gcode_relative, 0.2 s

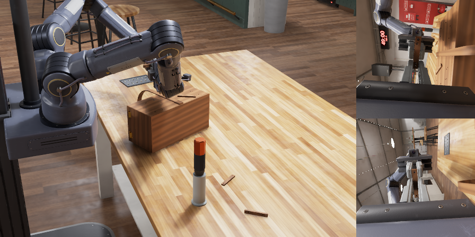R 433 83 1017, 1 100 0, 0 0 -100, 11. L 457 102 1017, 1 -100 -1, 0 1 -100, 11. Base. Camera -86 -1660 1673, 30 85 -44, 94 -34 -1

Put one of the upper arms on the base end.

T1 G91 G1 X0.0 Y0.0 Z0.0 A0.0 B0.0 C0.0 S0.4
T2 G91 G1 X-0.5 Y0.1 Z0.2 A0.0 B0.0 C0.0 S25.8
